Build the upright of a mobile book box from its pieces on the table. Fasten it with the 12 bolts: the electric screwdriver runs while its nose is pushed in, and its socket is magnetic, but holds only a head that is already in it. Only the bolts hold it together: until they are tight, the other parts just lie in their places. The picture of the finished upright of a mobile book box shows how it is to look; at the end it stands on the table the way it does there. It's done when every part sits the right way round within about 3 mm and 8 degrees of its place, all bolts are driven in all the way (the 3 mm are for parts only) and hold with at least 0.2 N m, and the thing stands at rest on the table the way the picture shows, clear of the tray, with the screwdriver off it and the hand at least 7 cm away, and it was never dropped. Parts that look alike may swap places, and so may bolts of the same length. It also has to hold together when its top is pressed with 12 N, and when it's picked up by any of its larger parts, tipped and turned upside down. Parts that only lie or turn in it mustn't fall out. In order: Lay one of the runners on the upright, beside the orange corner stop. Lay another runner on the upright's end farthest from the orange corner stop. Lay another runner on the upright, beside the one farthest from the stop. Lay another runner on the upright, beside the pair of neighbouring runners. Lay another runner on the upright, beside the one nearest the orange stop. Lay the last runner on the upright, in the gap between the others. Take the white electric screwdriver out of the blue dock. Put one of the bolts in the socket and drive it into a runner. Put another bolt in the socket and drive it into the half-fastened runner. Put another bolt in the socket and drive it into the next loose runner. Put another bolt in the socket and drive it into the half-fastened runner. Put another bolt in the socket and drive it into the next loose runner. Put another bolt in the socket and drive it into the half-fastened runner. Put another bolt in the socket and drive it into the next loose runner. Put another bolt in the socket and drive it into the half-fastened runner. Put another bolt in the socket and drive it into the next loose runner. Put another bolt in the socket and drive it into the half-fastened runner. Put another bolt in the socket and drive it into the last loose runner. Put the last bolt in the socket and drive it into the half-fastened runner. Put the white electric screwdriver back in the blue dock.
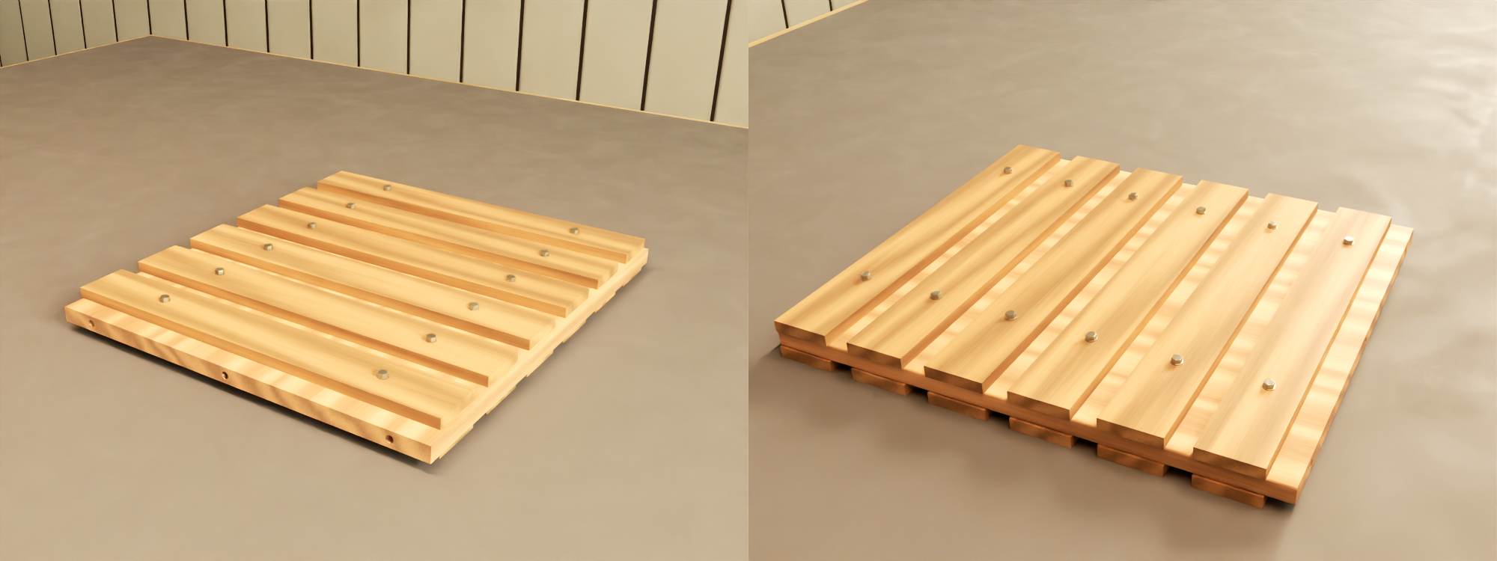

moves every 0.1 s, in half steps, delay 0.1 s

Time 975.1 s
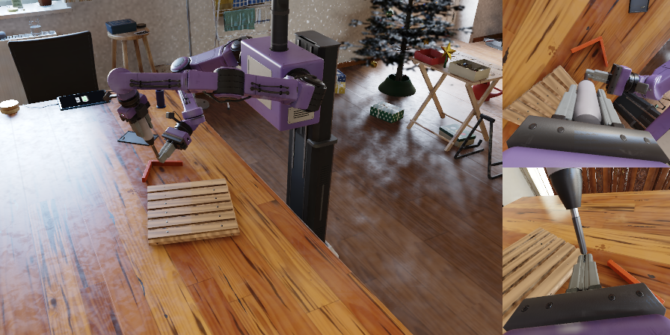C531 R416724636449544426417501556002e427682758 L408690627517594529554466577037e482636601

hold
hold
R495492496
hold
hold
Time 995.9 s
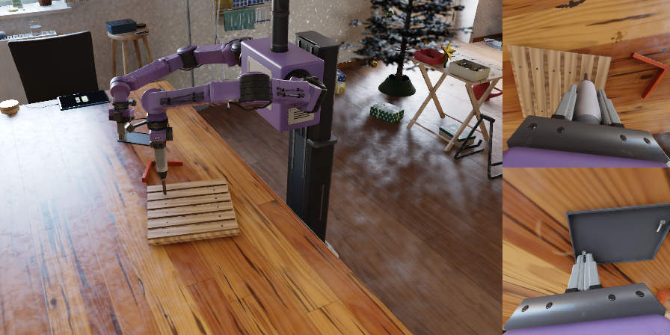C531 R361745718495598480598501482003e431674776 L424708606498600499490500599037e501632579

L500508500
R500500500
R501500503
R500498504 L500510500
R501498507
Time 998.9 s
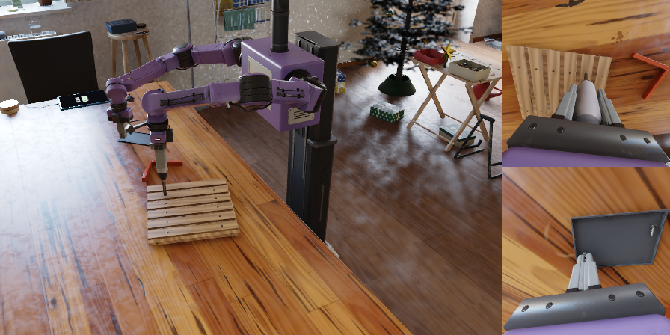C531 R362744720498600500598502483002e428671770 L424709606497600499490500599037e501633579

L500508500
hold
hold
hold
hold
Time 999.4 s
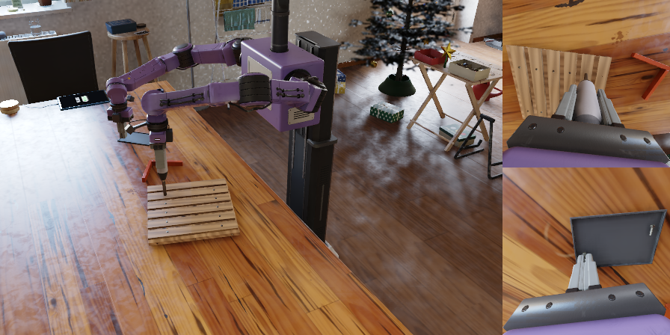C531 R362744720498600501598502483002e428671770 L424709606498600499490500599037e500633579

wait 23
R498498499
R499486497 L501496498
R500470494500496500500 L501480498
R510460482498484506500 L496456505505506498500
R520458467493468512500 L489436515508516497500
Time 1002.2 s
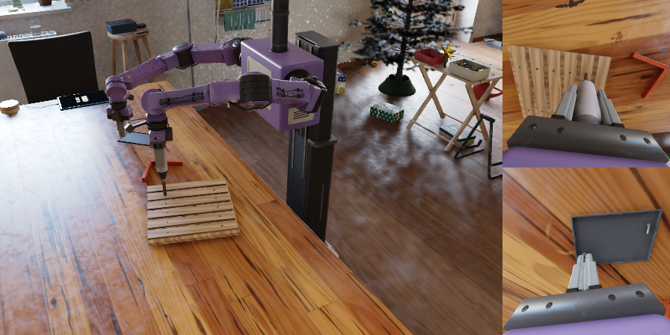C531 R362740718497600500599503485002e428669771 L423707606499600501491499600037e501632579

R538470451490450520500 L476432538517534496500
R548486438486438524500 L465446557524552495500
R552500426485430526500 L456462570531564493500
R551504419485428526500 L450468572533566494500
R551502419487428527500 L456470568531562493500
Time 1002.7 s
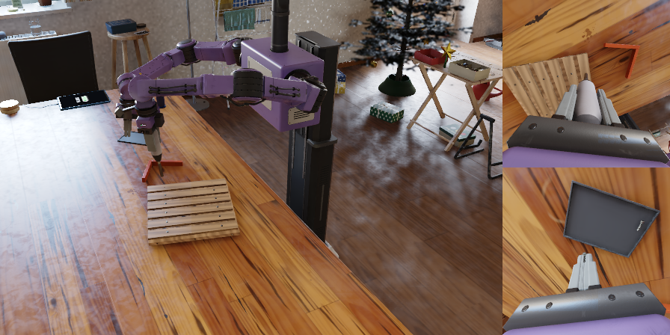C531 R372737705483598487593520529002e432669778 L416696617507598518527481595037e493633587

R553500425488430530500 L464472561528556494500
R554500427490430535500 L476476548523544497500
R553500429491432537500e512514514 L484482534516532498500
R552496426495432539500 L490490520509518499500
R553496425496434542500
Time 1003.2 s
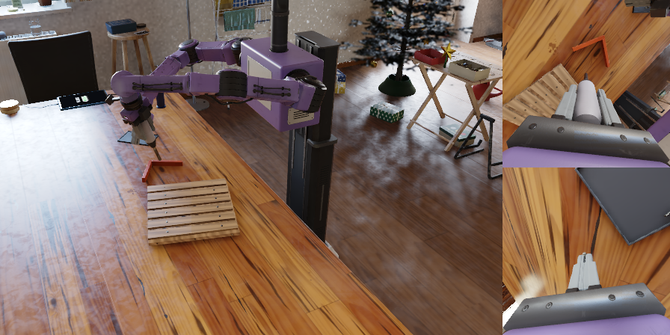C531 R383737688471590468558543569002e434671781 L410691627518594529553466577037e483637599

R552496422497436544500
R550500421498438547500
R550498421500440548500
R553496425503440551500
R555492425504442554500
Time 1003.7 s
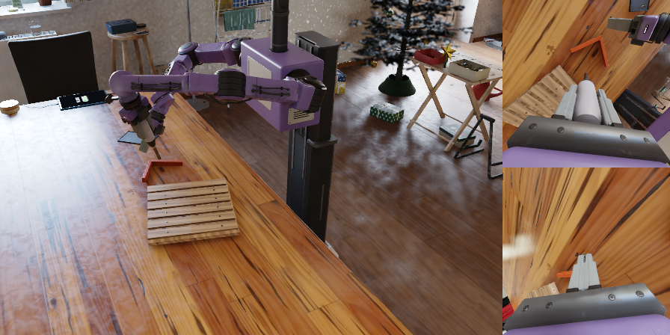C531 R396736669460576450497554584002e432673778 L409692627518594530554466577037e483638600

R556490428505444556500e491524475
R555490425507448557500
R555494425508452560500
R553494425509454562500
R553494425509454562500
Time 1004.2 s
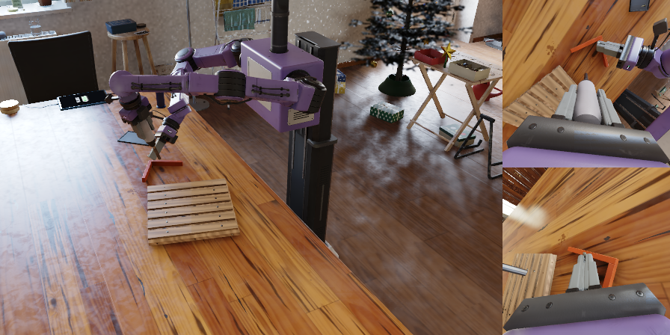C531 R406735655452561438449538577002e430678770 L409692627518594530554466577037e483638600

R552492426509456562500
R551492430508460558500
R543486438507466551500e493520454
R534478449505474539500
R519472465503484525500
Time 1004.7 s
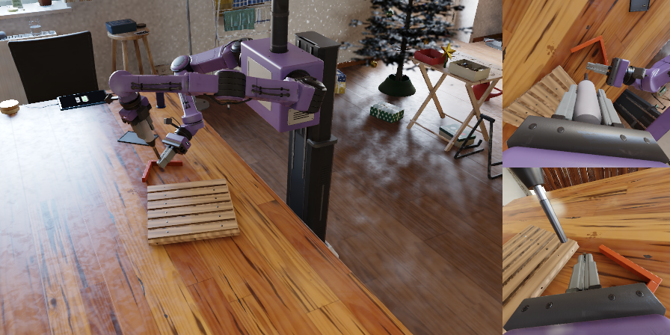C531 R417732639449544426419504558002e427683759 L409691627518594530554466577037e483638600

R507468477501492513500
R500476489
R500486496
hold
hold
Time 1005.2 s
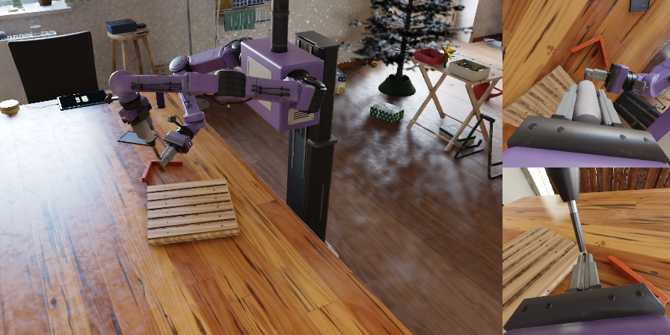C531 R417728637449543425417501556002e426681757 L409692627518594530554466577037e483638600

R502498501
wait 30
R500498500
R501494498
R499490497
R499486497
R497484497
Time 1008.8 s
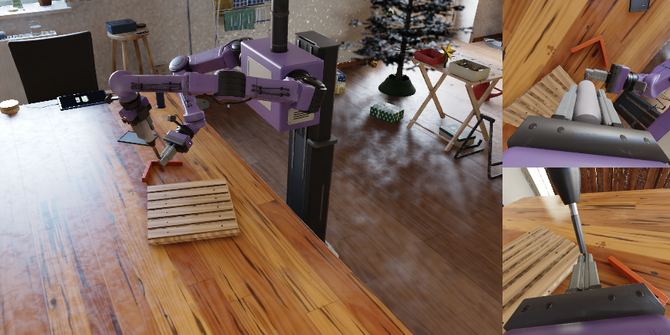C531 R417727637449543425417501556002e426681757 L409692627518594530554466577037e483638600

R497484497
R495482496
R495482496
R497482497
R499484497
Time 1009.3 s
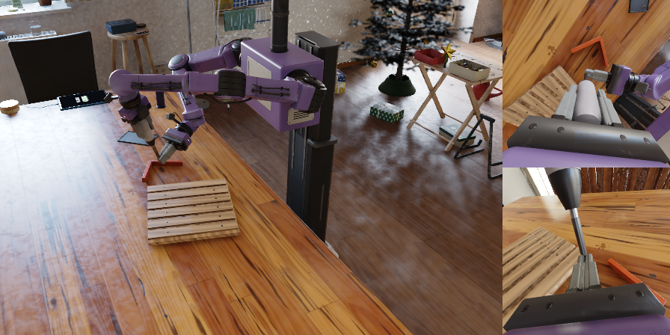C531 R416725637450544425417501556002e425679756 L409691627517594530554466577037e483637600

hold
R502488496
hold
R500490496
R497490497
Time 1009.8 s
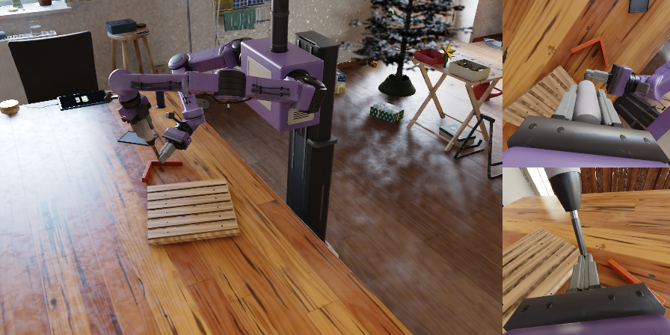C531 R416724636450544426417501556003e425679756 L409690627517594530554466577037e483637600

R496492498
R496492500
R497498501
R499502502 L505506504501502498500
R499504502
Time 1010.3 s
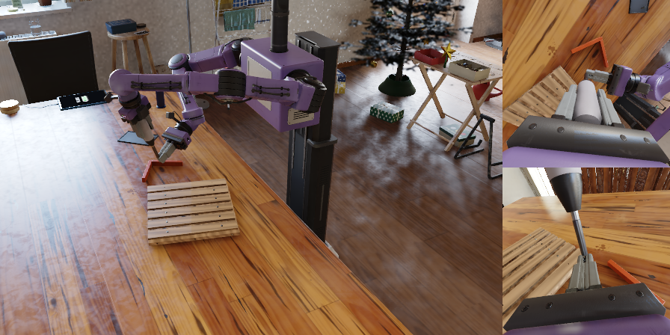C531 R416725637450544425417501556003e425679757 L409691627516594530554466577037e483637600

R499504502
hold
hold
hold
hold
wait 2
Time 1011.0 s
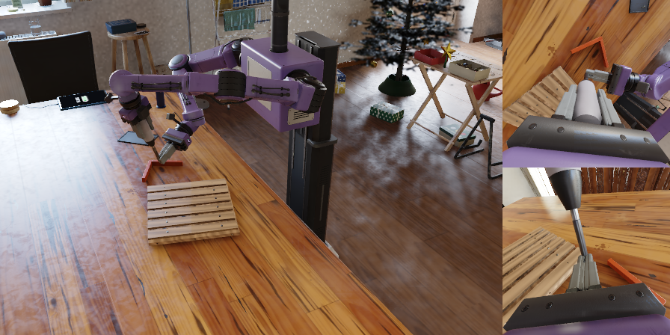C531 R416726637450543425417501556002e426679757 L409691627517594530554466577037e483637600

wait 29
R498500499499500502514
R498500499499500502508
hold
hold
R500498500
hold
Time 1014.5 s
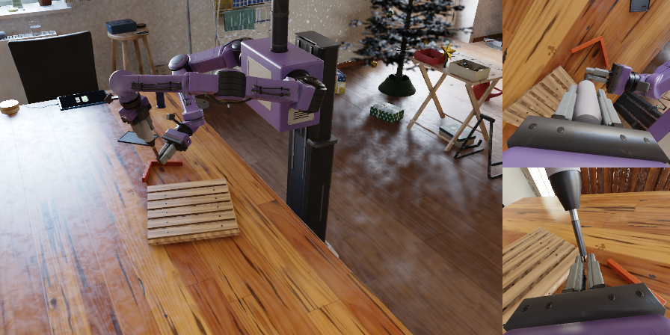C531 R416726637449543425417500556010e426680757 L409691627517594529554466577037e483637600

hold
R502498501
R506498502 L504496500
R512494514 L506484496500498500500
R515492526498504495500 L512474492498494499500
R513494547496512483500 L537476489493484501500
R504500558493522469500 L568490492488474502500
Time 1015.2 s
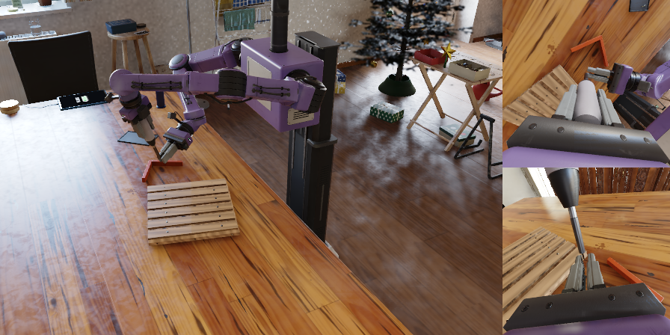C531 R418725640449543425418502557010e426679760 L410689626517594529553467578037e485635597

R492506566493530454500 L599508496483464504500
R481510566491536444500 L617516499481460505500
R476510568490540440500 L625520502481456505500
R473512569489544439500 L624518504479456504500
R473510569490544440500 L626516505480456502500
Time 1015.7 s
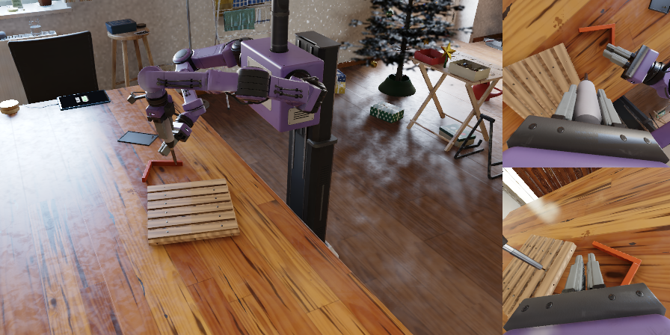C531 R415726654451557434441533573010e430676772 L433692625506598519529480594037e506628577

R474510567490546442500 L626514500480456502500
R475510565491548444500 L622514499480458502500
R475512565493550445500 L611514499481460503500
R473514565494552446500 L588520502484468502500
R473514565496554448500e517494527 L562524502488476502500
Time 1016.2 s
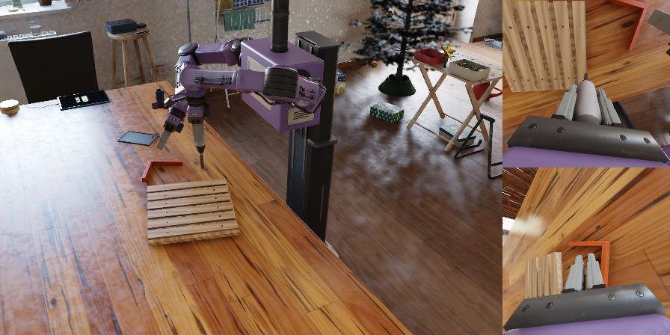C531 R409729668458573446490555583010e434672781 L459696626499600504498496600037e522625570

R473512565497556451500 L537532500492486499500
R474510567498558452500 L518530499
R476506568500560454500 L507520499498498499500
R477506566501562457500
R477506566504562460500 L500500500
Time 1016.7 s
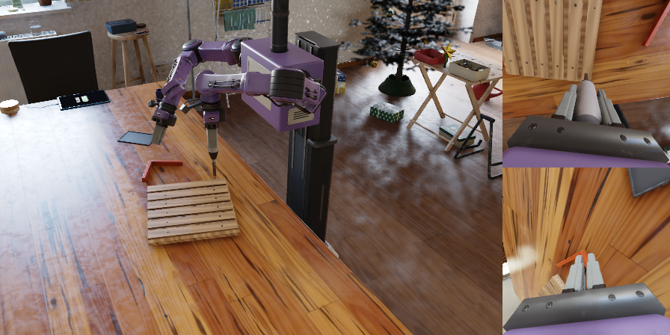C531 R403731684468587463550549571010e438670786 L466702626498600500490500599037e523625569

R475506565505564461500
R474506567506566464500
R473508569508566466500
R473510569509568469500
R475510570510568470500
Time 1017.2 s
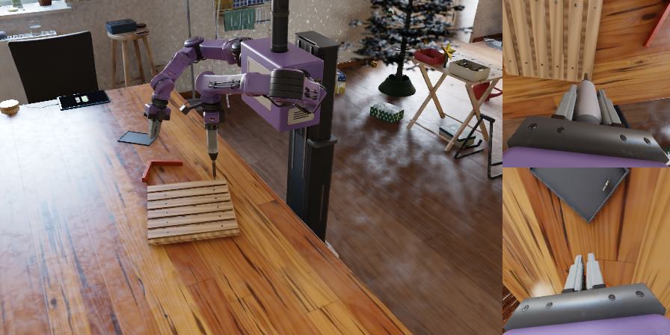C531 R397733699479596480589528537010e439668788 L465702626498600500490500599037e523626569

R476508568512568472500
R474508567513568473500
R477508566514566476500
R481510561514560478500
R486520550511548483500
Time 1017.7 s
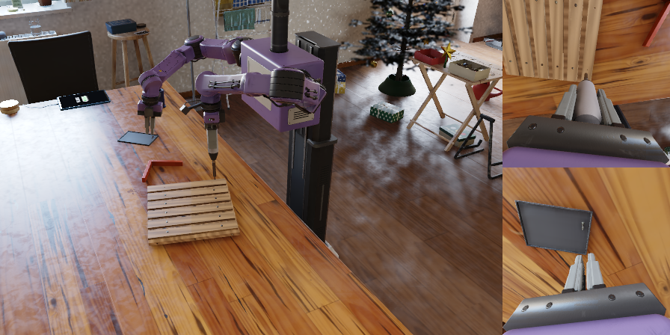C531 R391735714492600496599507489010e438667788 L465702626498600500490500599037e523626569

R490534535508536486500e497516492
R496540520506522492500
R498538510
hold
R500510500
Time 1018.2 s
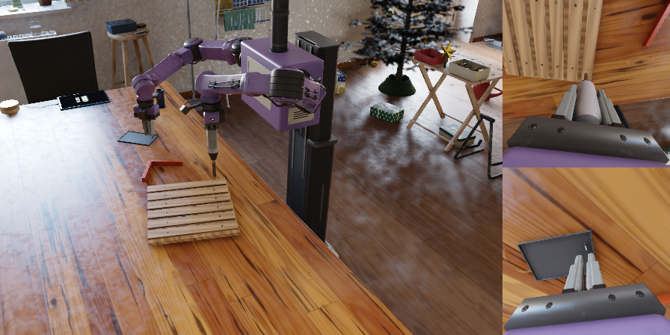C531 R390742719499600501596501472010e438670786 L465702626498600500490500599037e523625569

hold
hold
hold
hold
hold
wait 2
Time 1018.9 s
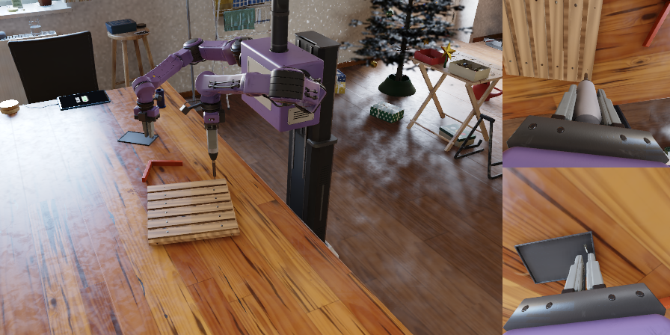C531 R390742719499600501596502473010e438670786 L465702626498600500490500599037e523625569

hold
hold
hold
hold
hold
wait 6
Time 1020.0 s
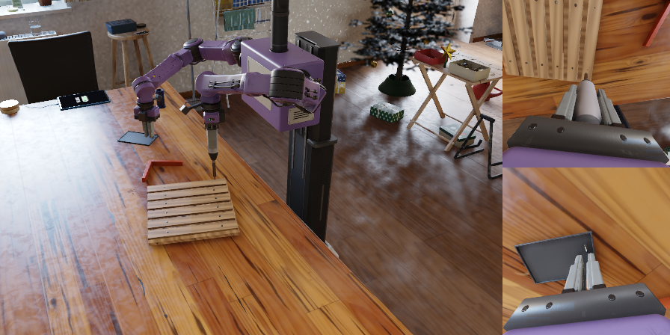C531 R390742719499600501596502473010e438670786 L465702626498600500490500599037e523625569

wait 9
L497498501
L495500502
L490502502
L490504502
L488506502
L490506502
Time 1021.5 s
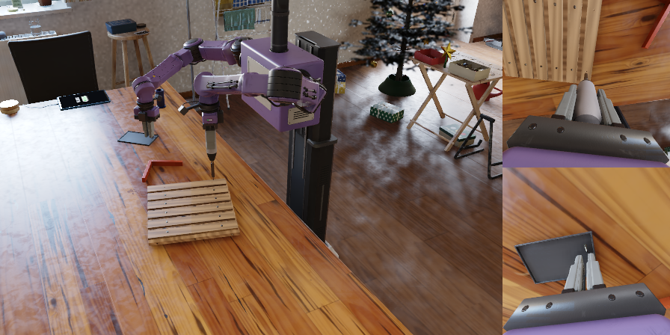C531 R390742719499600501596502473010e438670786 L464703626498600500490500599037e521626570

L491506501
L495504502
L497504501
L499504502
hold
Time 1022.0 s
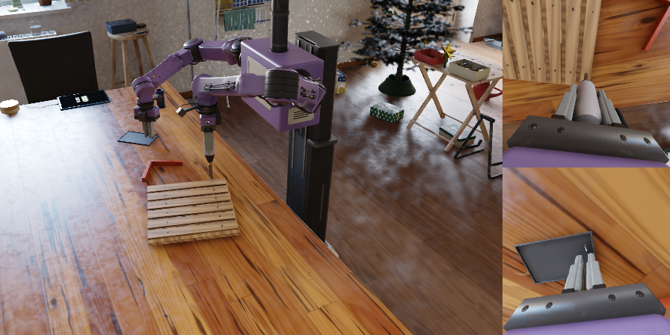C531 R390742719499600501596502473010e438670786 L462705626498600500490500599037e519626570

hold
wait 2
L499498502
L499500502
hold
hold
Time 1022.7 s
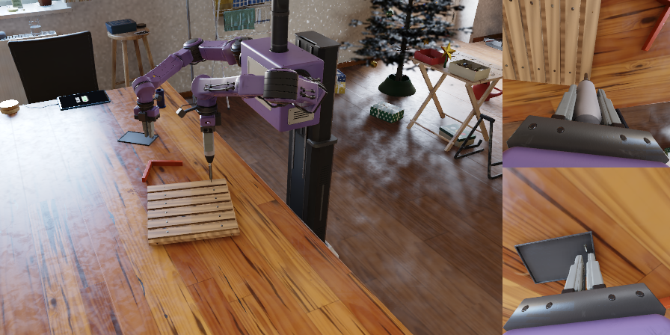C531 R390742719499600501596502473010e438670786 L462705626498600499490500599037e519626570

L502502501
L502506501
L502512501
L500496500
L500494500
hold
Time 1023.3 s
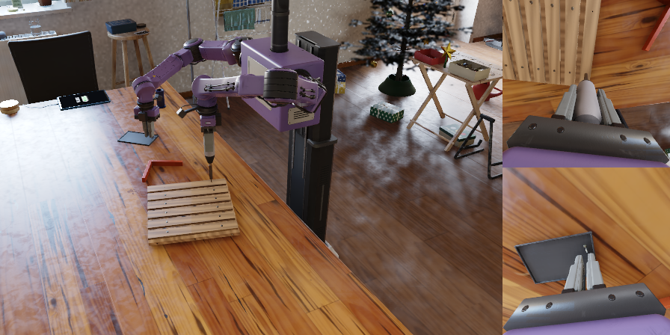C531 R390742719499600501596502473010e438670786 L462705627498600499490500599037e519626570

hold
hold
hold
hold
hold
hold
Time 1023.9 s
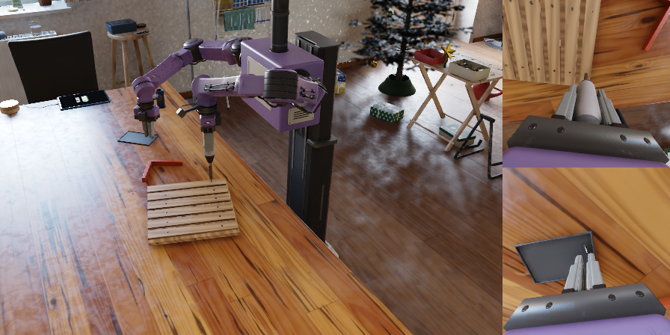C531 R390742719499600501596502473010e438670786 L462705627498600500490500599037e519626570

hold
L503496499
L505496498
L506498496
L506500496
hold
L504500502
